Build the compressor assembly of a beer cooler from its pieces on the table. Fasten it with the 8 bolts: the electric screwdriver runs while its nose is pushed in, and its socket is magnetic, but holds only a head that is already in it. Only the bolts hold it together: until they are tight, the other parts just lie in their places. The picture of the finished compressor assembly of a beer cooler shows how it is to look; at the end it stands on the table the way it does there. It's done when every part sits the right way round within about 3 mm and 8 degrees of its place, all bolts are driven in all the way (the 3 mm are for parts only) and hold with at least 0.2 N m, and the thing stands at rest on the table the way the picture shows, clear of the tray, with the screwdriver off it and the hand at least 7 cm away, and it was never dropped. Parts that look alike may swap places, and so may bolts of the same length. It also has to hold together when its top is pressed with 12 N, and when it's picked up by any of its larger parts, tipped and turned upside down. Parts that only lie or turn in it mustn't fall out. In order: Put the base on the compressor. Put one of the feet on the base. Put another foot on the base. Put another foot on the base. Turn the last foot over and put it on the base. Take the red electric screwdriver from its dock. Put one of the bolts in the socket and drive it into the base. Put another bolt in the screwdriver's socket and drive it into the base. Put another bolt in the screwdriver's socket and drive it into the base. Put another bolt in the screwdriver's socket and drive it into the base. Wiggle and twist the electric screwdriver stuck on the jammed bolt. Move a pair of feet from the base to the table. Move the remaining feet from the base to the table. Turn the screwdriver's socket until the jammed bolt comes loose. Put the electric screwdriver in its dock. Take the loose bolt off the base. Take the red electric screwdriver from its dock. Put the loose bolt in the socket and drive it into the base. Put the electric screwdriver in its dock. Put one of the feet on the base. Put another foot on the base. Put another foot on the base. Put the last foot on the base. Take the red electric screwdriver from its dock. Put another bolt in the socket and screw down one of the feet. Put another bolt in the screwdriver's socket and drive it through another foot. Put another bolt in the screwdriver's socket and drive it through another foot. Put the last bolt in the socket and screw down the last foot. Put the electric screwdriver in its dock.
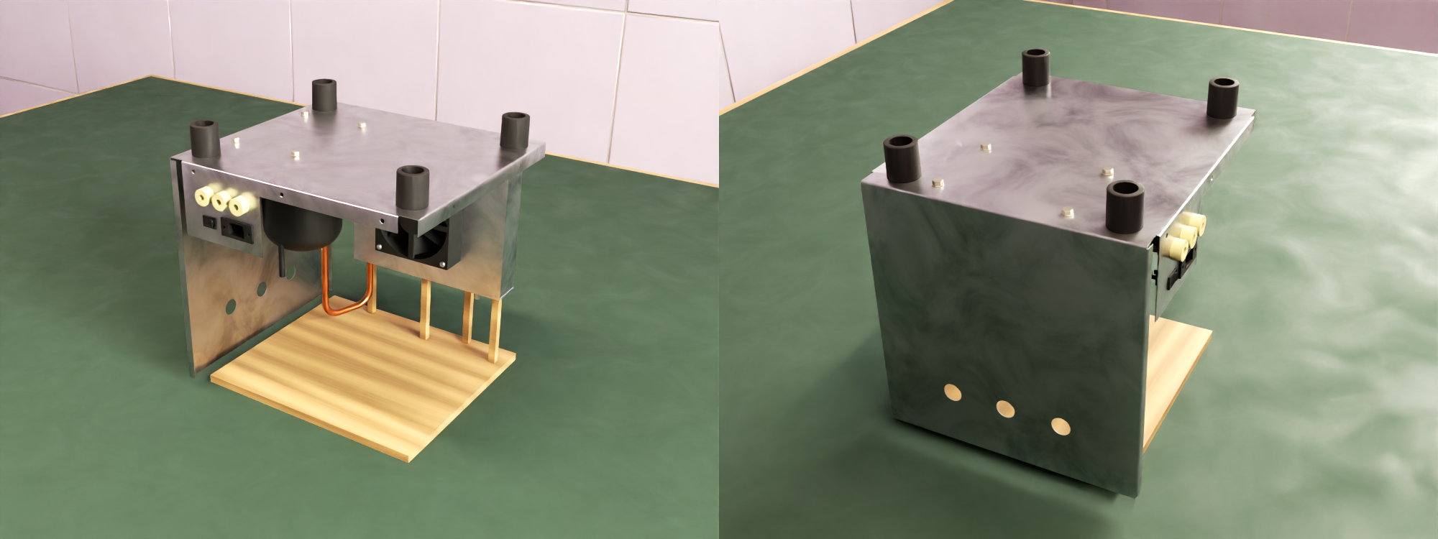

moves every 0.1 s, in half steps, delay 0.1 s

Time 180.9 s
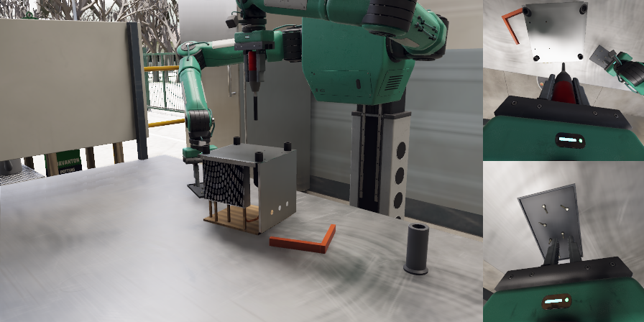C514 R465609601500600500406500465016e454503679 L510521550500600500434500575034e581481493

R500506500
R501510501
R501508501
R501506501
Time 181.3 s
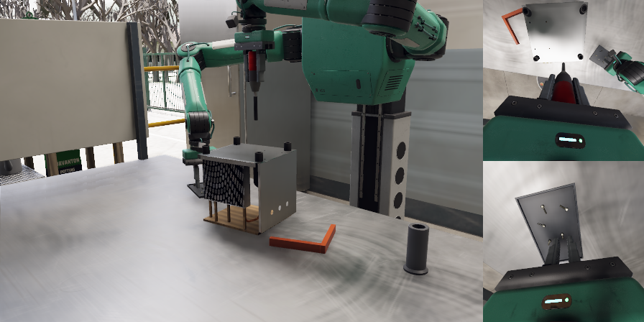C514 R464611601500600500406500465016e454504678 L510521550500600500434500575034e581481493

R503502500500500500500
R503500500
hold
hold
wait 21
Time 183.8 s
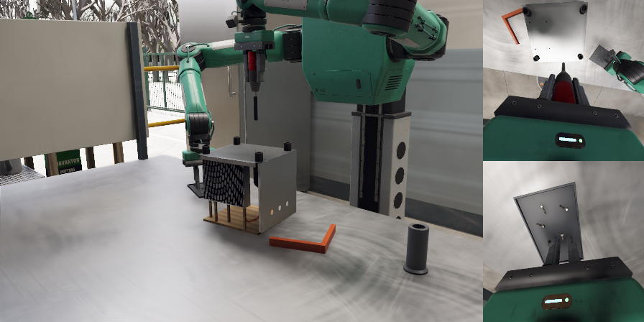C514 R464612601500600500406500465015e454504678 L510521550500600500434500575034e581481493

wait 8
R503500500500500500484
hold
hold
hold
hold
R501496501 L501496504500502500500
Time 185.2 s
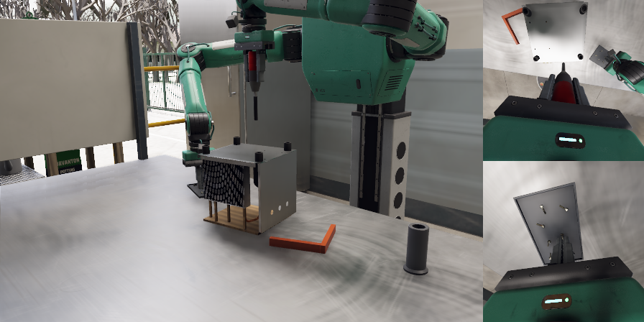C514 R464612601500600500406500465001e454504678 L510521550500600500434500575034e581481493

R501490501 L500496506500504500500
R501482501 L497496505500504500500
R503476500 L497496505501506501500
R504474499499500499500 L497496511501510501500
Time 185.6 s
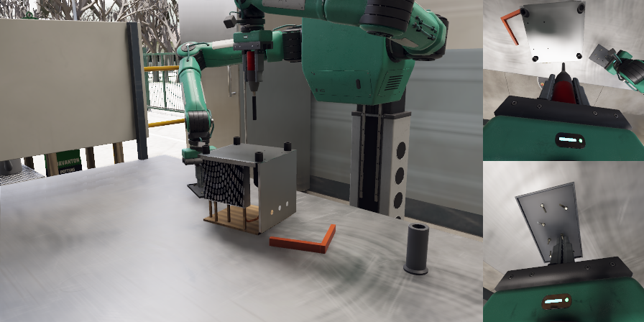C514 R464609602500600500406500465001e454503679 L508521552500600500436500577034e580481494

R506474495496500498500 L493496517499512501500
R509474489490500495500 L489496518499512501500
R512472487485500492500 L489496518500512500500
R516468485478498490500 L488498519500516500500
